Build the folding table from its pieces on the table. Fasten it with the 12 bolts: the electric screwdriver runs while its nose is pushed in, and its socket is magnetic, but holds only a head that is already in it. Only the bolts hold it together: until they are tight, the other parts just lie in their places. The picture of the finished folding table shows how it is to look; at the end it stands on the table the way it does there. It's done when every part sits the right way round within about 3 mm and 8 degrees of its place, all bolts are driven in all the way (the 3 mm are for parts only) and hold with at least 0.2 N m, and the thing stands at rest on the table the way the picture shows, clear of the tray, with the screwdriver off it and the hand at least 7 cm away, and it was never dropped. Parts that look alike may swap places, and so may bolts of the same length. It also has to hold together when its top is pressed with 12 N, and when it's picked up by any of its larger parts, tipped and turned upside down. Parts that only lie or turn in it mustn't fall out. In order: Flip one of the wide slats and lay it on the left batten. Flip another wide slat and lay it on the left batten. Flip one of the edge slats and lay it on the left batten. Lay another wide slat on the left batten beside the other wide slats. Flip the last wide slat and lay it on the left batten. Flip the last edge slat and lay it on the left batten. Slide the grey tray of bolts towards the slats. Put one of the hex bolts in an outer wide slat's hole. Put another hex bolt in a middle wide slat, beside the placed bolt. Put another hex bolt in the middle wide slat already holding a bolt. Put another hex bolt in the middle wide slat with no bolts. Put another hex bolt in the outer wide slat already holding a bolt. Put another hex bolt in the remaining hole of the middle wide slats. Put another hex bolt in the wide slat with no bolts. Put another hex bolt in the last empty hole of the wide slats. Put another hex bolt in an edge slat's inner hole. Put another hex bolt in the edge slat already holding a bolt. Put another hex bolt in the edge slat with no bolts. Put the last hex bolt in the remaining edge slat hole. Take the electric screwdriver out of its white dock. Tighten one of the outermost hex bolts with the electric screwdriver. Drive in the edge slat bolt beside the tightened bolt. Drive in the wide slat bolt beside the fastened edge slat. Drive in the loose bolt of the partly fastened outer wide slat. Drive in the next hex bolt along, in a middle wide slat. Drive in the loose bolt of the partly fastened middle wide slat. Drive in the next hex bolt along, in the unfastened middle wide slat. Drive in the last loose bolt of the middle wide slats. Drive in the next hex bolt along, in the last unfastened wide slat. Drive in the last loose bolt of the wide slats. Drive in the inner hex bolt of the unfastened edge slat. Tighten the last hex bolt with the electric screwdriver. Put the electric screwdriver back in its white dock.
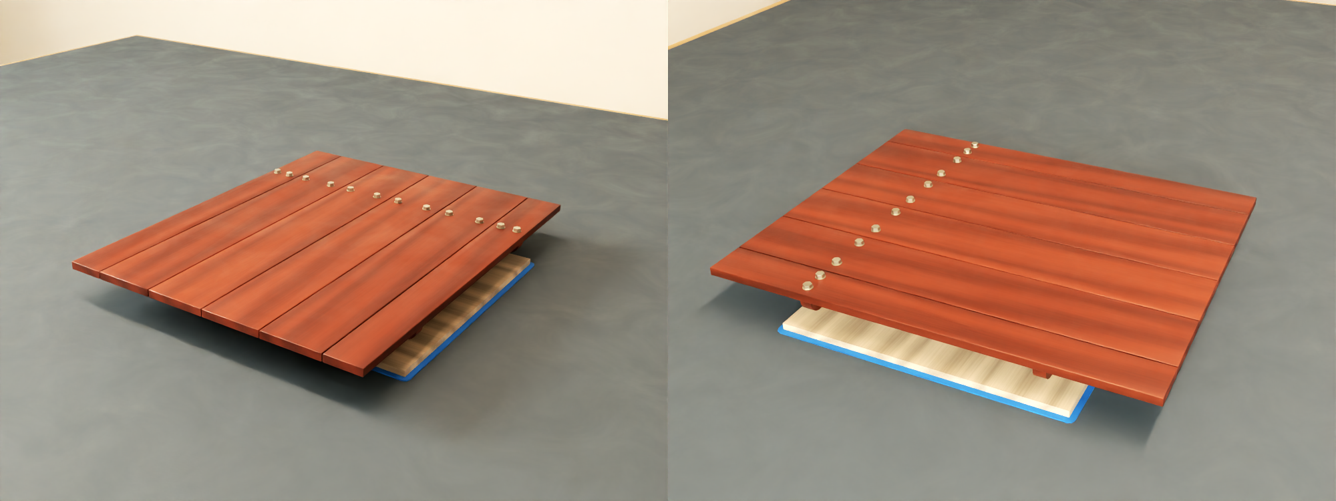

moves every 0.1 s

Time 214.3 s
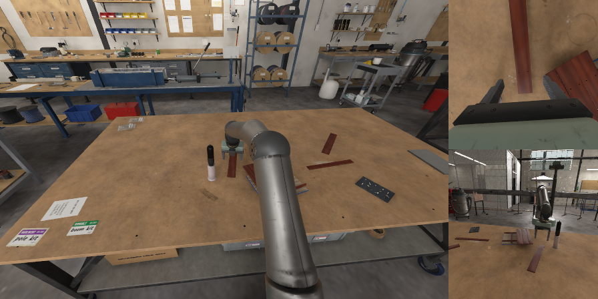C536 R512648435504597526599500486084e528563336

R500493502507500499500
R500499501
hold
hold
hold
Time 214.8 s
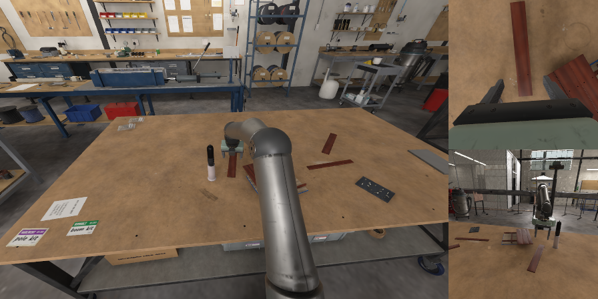C536 R512646435505594534599500486084e528560334

hold
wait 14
R500503500498500501500
R500510499494500501500
R501519498488500501500
R500527496483500502500
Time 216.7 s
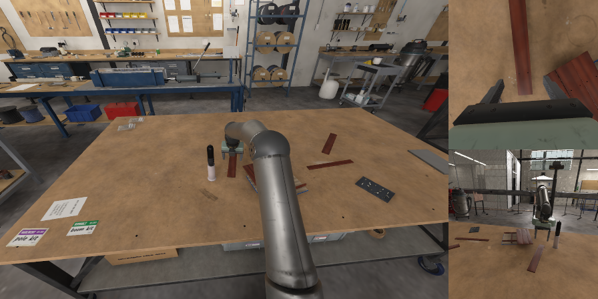C536 R512650435504597525599500486084e529565338

R500533496482500502480
R500535496484500502500
R500531497488500501500
R501524499494500500500
R500517499
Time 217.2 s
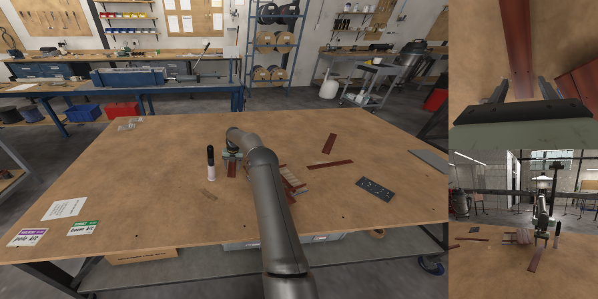C536 R512667434501600500599499486064e528586348

R499509499
R499503500
hold
R500500500
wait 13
R500500500500500500460
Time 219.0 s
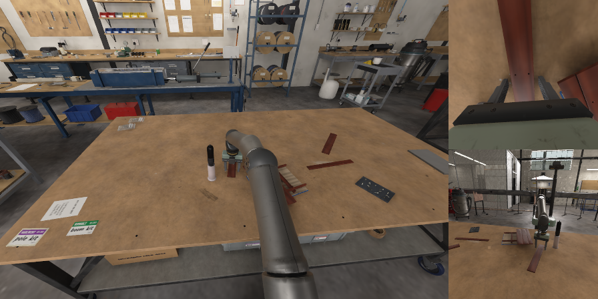C536 R512669434501600500599499486064e528586348

R500500500500500500460
R500500500500500500460
R500500500500500501490
R500494500500500501490
R501483499500500500490
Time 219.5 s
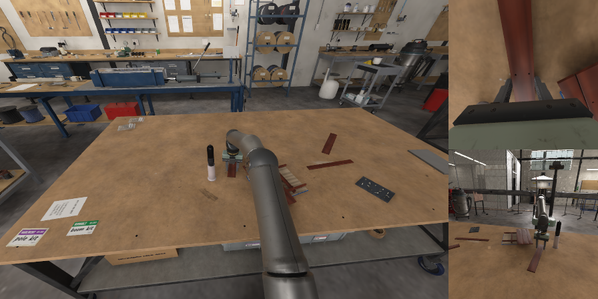C536 R512668434501600500599499486047e529586348

R503470500500503499500
R507460501500509500500
R513459501500518500500
R522467500500529500500
R527481500500538500500
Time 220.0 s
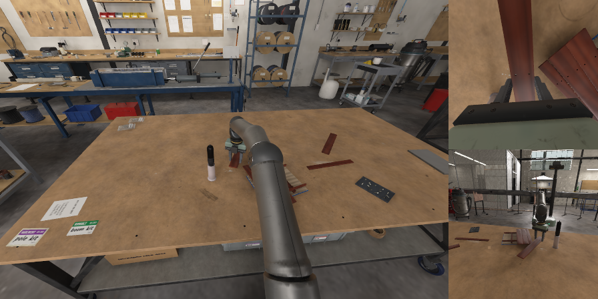C536 R518650434501600500591499459047e530578345

R530492500500542500500
R531499501500542499500
R532500502500543499500
R532500502500543499500
R532500501500543500500
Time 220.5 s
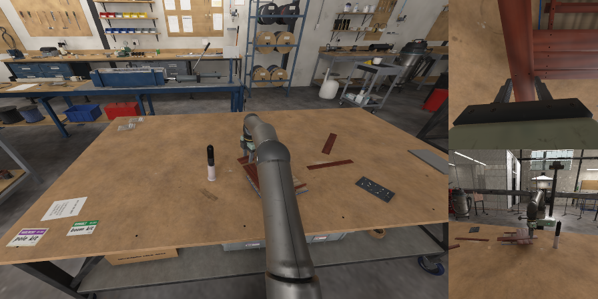C536 R536648433500600499532499405047e534577345

R532500501501543500500
R531499501501543499500
R531499500500543499500e512504501
R532500500500543499500
R532501500500544499500
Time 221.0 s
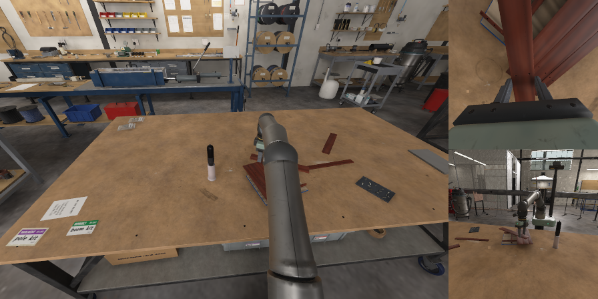C536 R554647432499600499452499412047e540578345

R530502500500544499500
R528507500500540500500
R525514500500536500500
R518520501500526499500
R510521500500512499500
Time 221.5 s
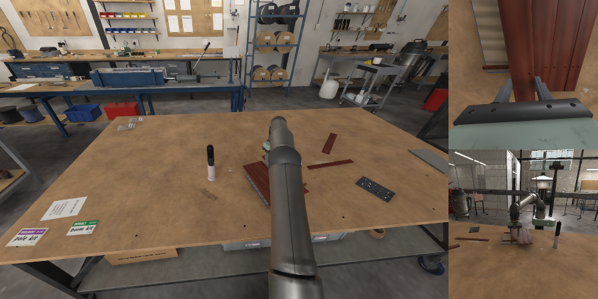C536 R567653432499600500407499464047e545584347

R503518500
R501510501500501500500
R500505500
R499503500
R499502500
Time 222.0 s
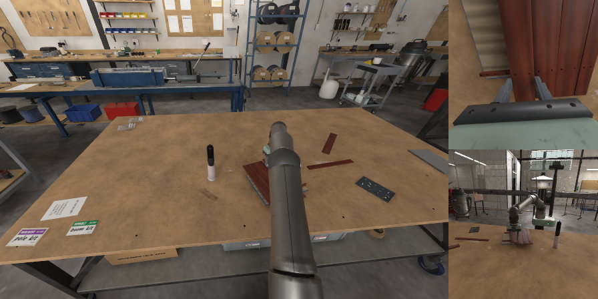C536 R567659432499600500405499468047e545586348

hold
hold
hold
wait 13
R500502501
R501504501
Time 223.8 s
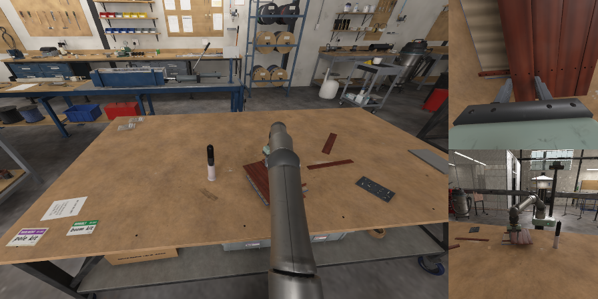C536 R567660432499600500405499467047e545586348

hold
R500501500500500500515
R499501500500500500511
hold
hold
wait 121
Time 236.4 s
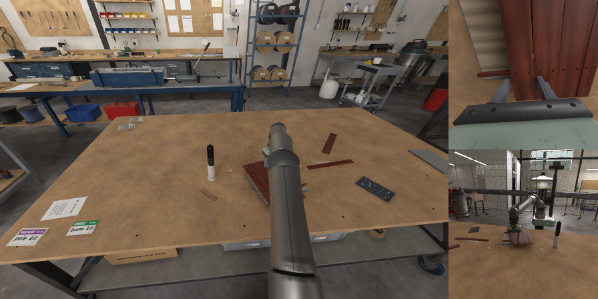C536 R567660432499600500405499467058e545587348

R500498500
R500489499
R500481499
R500481500
R500486500
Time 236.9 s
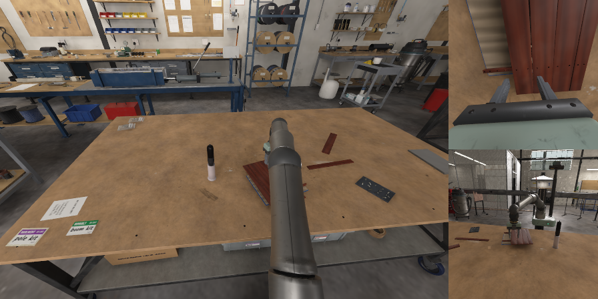C536 R567653432499600500405499467058e545585347

R501492500
hold
hold
hold
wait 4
B500499500
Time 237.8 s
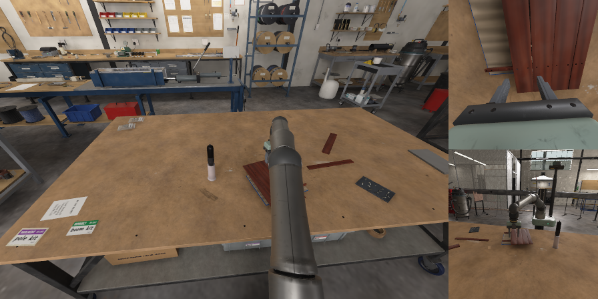C536 R568652432499600500405499467058e545584347

B500493500
B500482500
B500471500
R501500500 B500462500
B500454500
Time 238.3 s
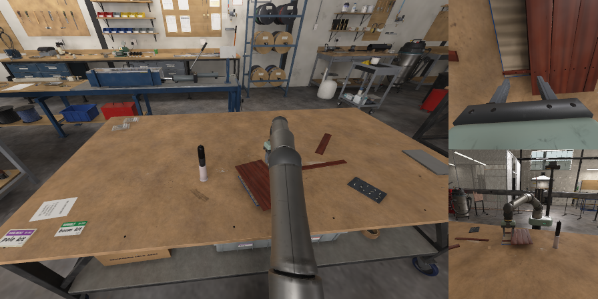C536 R568652432499600500405499467058e543584347

B500447500
B500441500
B500437500
B500435500
B500434500
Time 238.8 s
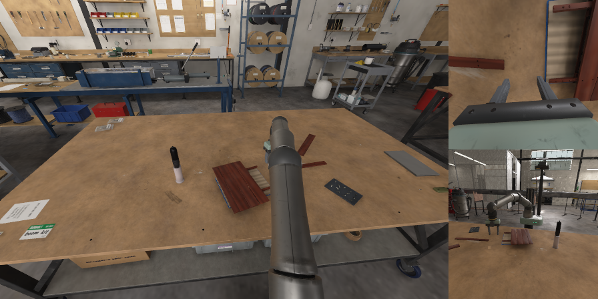C536 R568652432499600500405499467058e542584347

B499434500
B499437500
B501441500
B501447500
B499453500
